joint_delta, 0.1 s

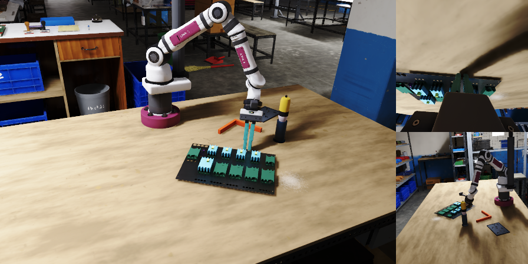R joints -47 48 105 -67 43 -58, 367 216 18, 40 -30 -87, 60 80 0, 6. Camera 1222 -380 621, -80 37 -47, 41 91 2

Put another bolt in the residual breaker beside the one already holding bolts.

R500498500501501498494
